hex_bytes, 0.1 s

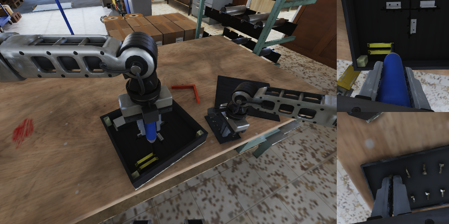R 231 492 325, 0 100 0, -26 0 97, 4. L -51 324 230, -1 100 0, 94 1 35, 32. Base. Head -1 48. Camera 1267, 0 75 67, 100 0 0

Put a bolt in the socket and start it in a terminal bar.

805800800800800800EF980080080C800800800FED800800800800800
